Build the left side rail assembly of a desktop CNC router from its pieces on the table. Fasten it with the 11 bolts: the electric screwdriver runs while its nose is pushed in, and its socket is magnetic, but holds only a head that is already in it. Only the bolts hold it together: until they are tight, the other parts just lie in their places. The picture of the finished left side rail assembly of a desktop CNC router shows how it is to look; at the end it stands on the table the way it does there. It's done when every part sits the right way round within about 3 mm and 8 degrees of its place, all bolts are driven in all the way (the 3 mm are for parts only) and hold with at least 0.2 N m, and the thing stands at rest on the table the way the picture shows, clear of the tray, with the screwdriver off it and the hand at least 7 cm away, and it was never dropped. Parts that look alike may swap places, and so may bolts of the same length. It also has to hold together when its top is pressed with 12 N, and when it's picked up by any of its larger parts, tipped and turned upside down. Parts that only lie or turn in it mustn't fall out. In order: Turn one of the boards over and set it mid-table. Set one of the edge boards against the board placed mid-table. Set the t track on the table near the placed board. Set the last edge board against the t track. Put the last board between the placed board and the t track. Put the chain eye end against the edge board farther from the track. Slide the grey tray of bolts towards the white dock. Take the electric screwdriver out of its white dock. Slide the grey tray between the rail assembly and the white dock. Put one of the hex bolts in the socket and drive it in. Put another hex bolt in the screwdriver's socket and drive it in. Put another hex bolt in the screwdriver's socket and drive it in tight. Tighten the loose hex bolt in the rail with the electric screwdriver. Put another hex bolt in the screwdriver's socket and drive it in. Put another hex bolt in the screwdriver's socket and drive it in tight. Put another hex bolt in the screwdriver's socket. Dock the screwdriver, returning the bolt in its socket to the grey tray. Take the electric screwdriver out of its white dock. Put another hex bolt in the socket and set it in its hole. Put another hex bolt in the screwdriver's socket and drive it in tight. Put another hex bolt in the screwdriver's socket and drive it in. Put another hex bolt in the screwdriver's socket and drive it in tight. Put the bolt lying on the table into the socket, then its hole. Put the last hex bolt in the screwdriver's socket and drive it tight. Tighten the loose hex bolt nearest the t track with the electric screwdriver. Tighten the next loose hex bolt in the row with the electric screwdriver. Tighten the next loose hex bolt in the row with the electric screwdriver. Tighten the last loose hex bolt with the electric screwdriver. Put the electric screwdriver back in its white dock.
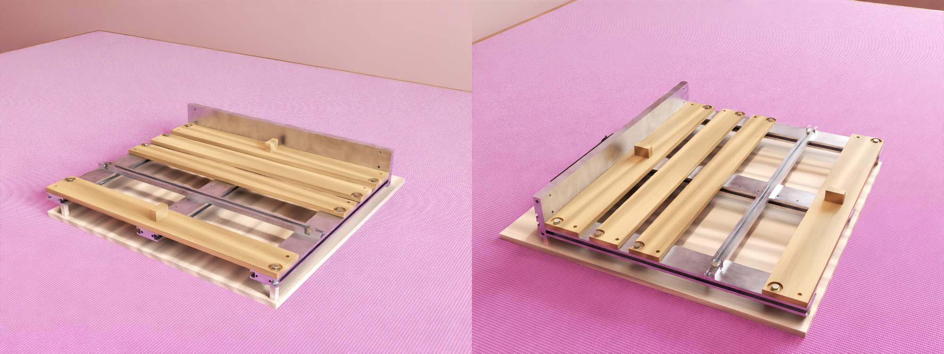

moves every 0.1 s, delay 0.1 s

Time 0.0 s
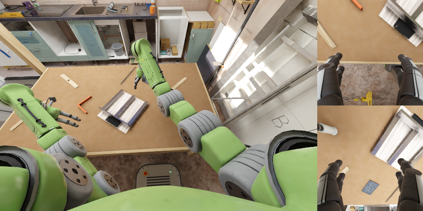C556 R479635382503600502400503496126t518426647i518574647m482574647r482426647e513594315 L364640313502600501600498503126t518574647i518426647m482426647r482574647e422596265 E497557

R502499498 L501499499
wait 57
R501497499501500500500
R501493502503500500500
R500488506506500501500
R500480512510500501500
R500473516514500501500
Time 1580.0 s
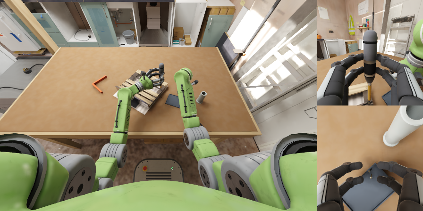C558 R548658369526594521545507411030t518477631i518523630m482523631r482477631e542625285 L501620383578498562562502422023t518519646i518480646m482480646r482519645e450629267 E500558

Lt500469484
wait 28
Rt500502500i500499500m500498500r500502500
Rt500508500i500493500m500493500r500507500
R500500499t500502500i500497500m500498500r500503500
Rt500502498i500496498m500496498r500504498
Rt500501498i500497498m500496498r500503498
R501500499499500499500t500502499
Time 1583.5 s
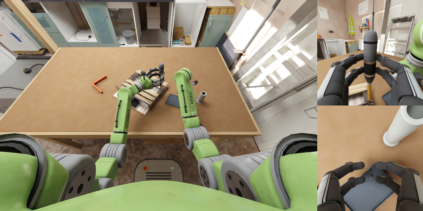C558 R548658369526594521545507411022t518481630i518519630m482519630r482481630e542625284 L501620383578498562562502422023t518519646i518480646m482480646r482519645e450629267 E500558

R501502498
R500502499t500502500i500498500r500502500 Lt501469484
R500502499499500500500i500498500m500499500r500502500
R500502499i500498500m500499500r500502500
R500502499499500499500t500502500i500498500m500498500r500502500
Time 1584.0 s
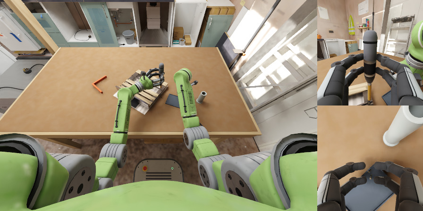C558 R548660368527594519545506411015t518484629i518515629m482515629r482485629e542625285 L501620383578498562562502422023t519519646i518480646m482480646r482519645e450629267 E500558

R500502499i500498500m500498500r500502500
R500502499499500500500t500502500i500498500m500498500r500502500
R500503499499500500500t500502500i500498500m500498500r500502500
R500503499i500498500m500498500r500502500
R500505498t500502500i500498500m500498500r500502500
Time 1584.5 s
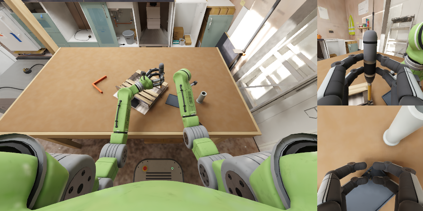C558 R549661368527595517545503411010t518487629i518513629m482513629r482488629e542625286 L501620383578498562562502422023t519519646i518480646m482480646r482519645e451629267 E500558

R500506498500500499500i500498500m500498500r500502500
R500506499t500502500m500498500r500502500
R500504499500500500500t500499501i500501502m500502502r500498502
R500502499t500499501i500502502m500502502
hold
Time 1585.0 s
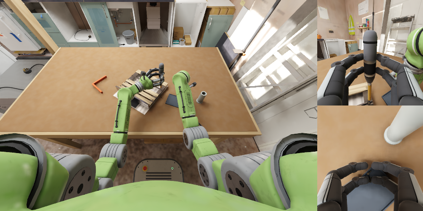C558 R548664368528594517545503411006t518489630i518511629m482510629r482490629e542626285 L501620383578498562562502422023t519519646i518480646m482480646r482519645e451629267 E500558

Rr500497502
Rm500502501r500497502
Rr500496502
hold
Rm500502502r500495503
Rm500502502
hold
Rm500502502
Rm500503502r500495503
Rt500504500i500496500m500497501r500502502
Rt500505500i500495500m500495500r500504500
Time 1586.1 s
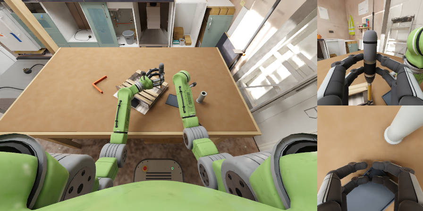C558 R548664369528595517545503411009t518488630i518512630m482512630r482488630e542626285 L501620383578498562562502422023t519519646i518480646m482480646r482519645e451629267 E500558

Rt500505500i500495500r500505500
Rt500504500i500495500m500495500r500505500
Rt500504500i500496500m500496500r500504500
R501500498t500500499i500498498m500498499r500502499 Lt499470484
R501501498t500502498i500494496m500494497r500505497
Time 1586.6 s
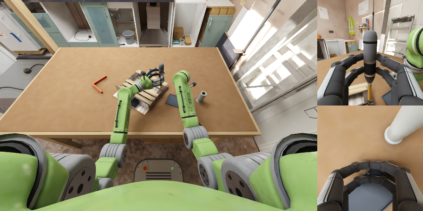C558 R548664369528595517545503411000t518494631i518507631m482507631r482493631e542626285 L501620383578498562562502422023t519519646i518480646m482480646r482519645e451629267 E500558

Rt500505495i500490493m500490493r500510493
Rt500507495i500489493m500488492r500512492
hold
hold
hold
Lt501469484
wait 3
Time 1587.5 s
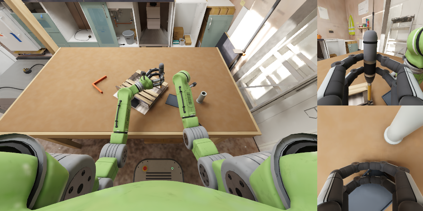C558 R548664368528594517545503411000t518494629i518505629m482507630r482493630e542626285 L501620383578498562562502422023t519519646i518480646m482480646r482519645e451629267 E500558

Lr500459475
hold
R500500499
R500498499
R500494499
R500490499
R500489499
R500489499
R500492499
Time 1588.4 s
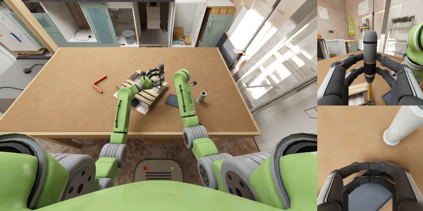C558 R548661368528594517545503411000t518494629i518505629m482507630r482493630e541625286 L501620383578498562562502422023t519519646i518480646m482480646r482519645e450629267 E500558

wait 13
Lr501459475
Lr501459475
Lt499470484r501459475
Lr501459475
Lr501459475
